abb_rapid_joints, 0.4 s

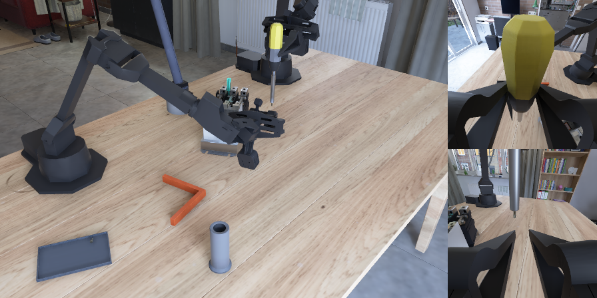R joints 29 33 88 88 66 55, 438 -46 146, -16 96 -24, 97 19 12, 18. L joints 44 20 66 46 46 125, 421 -29 314, 16 -88 -45, -99 -17 -2, 30. Camera 1020 -832 664, -59 60 -54, 72 69 -1
T_ROB_R: MoveAbsJ [29.1,32.7,88.1,87.9,66.3,54.7], vmax, fine, tool0;
T_ROB_R: g_MoveTo 18.4;
T_ROB_L: MoveAbsJ [44.2,20.2,66.4,46.4,45.8,124.7], vmax, fine, tool0;
T_ROB_L: g_MoveTo 30.1;

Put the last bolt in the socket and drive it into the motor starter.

T_ROB_R: MoveAbsJ [24.7,27.3,93.9,78.6,67.5,32.8], vmax, fine, tool0;
T_ROB_L: MoveAbsJ [48.3,22.2,63.1,50.1,53.8,119.1], vmax, fine, tool0;
T_ROB_L: g_MoveTo 19.2;
